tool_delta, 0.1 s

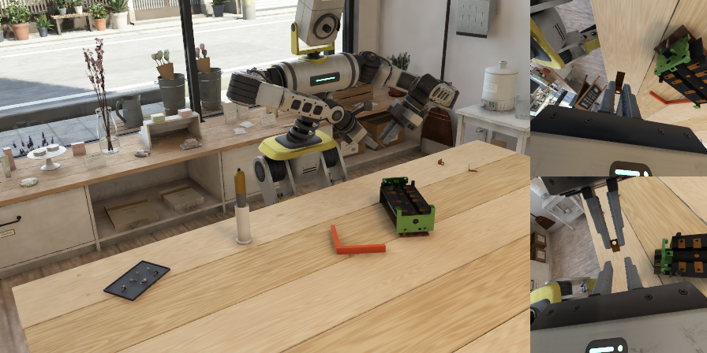R 310 575 1563, 65 64 40, 34 22 -92, 22. L 359 569 1579, -62 79 -3, 32 22 -92, 13. Base. Camera 760, -2 40 92, 100 5 0

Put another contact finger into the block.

R501500508500500500500 L500500508499500500487 B500500500
